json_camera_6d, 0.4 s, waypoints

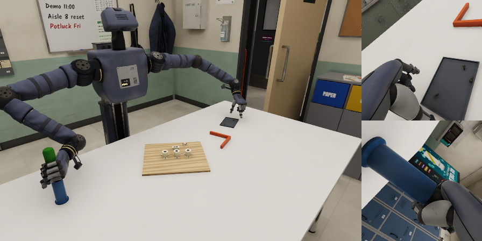R -502 212 758, -69 35 -64, 73 33 -60, 0, tips 37 65 102, 20 34 73, 6 33 73, -8 29 70, -21 28 68. L 381 -44 1508, -12 95 28, -38 -31 87, 72, tips 15 12 123, 15 -106 124, 6 -44 74, -10 -40 66, -21 -39 60. Camera 624, 0 -91 -41
{"right": {"position": [-0.502, 0.212, 0.758], "rotation": [0.001, 0.874, 0.486, 0.727, 0.333, -0.600], "gripper": 0.000, "thumb": [0.037, 0.065, 0.102], "index": [0.020, 0.034, 0.073], "middle": [0.006, 0.033, 0.073], "ring": [-0.008, 0.029, 0.070], "little": [-0.021, 0.028, 0.068]}, "left": {"position": [0.381, -0.044, 1.508], "rotation": [-0.916, 0.002, -0.402, -0.382, -0.309, 0.871], "gripper": 0.072, "thumb": [0.015, 0.012, 0.123], "index": [0.015, -0.106, 0.124], "middle": [0.006, -0.044, 0.074], "ring": [-0.010, -0.040, 0.066], "little": [-0.021, -0.039, 0.060]}}

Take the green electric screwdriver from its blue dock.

{"right": {"position": [-0.496, 0.211, 0.761], "rotation": [0.025, 0.875, 0.483, 0.731, 0.314, -0.606], "gripper": 0.000, "thumb": [0.034, 0.074, 0.097], "index": [0.021, 0.043, 0.054], "middle": [0.005, 0.041, 0.051], "ring": [-0.009, 0.039, 0.046], "little": [-0.022, 0.038, 0.044]}, "left": {"position": [0.382, -0.043, 1.508], "rotation": [-0.916, 0.001, -0.402, -0.382, -0.309, 0.871], "gripper": 0.072, "thumb": [0.015, 0.013, 0.123], "index": [0.015, -0.105, 0.124], "middle": [0.006, -0.044, 0.074], "ring": [-0.010, -0.040, 0.066], "little": [-0.021, -0.039, 0.060]}}
